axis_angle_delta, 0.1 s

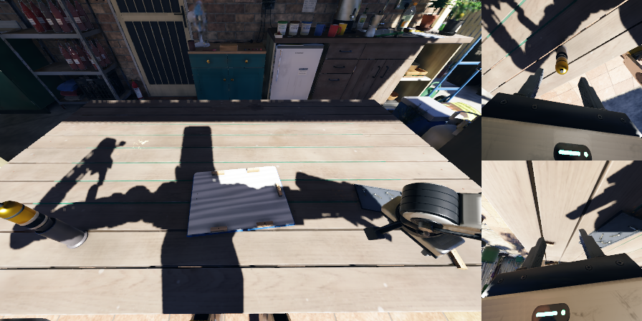R 262 -419 57, 4 -53 -85, 93 34 -17, 64. L 257 460 241, 0 0 -100, -69 -72 0, 68. Base. Head 1 47. Camera 119 1 480, 68 1 -73, 2 -100 0

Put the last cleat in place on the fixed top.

right position: -1.5 -5.1 -0.2; rotation: -0.39 -0.32 -0.86 12.7
left position: 0.0 0.0 0.0
head: 0.0 -0.1
